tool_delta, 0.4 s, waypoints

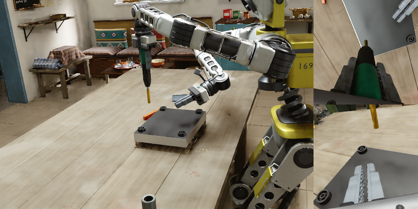R 52 496 1334, -91 35 -22, -22 3 98, 7. L -67 324 1347, 0 100 0, 55 0 -83, 31. Base. Camera 647, -3 34 94, 100 7 0

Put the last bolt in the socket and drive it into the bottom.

R500500500500500500501 L396581498500500472469 B500500500
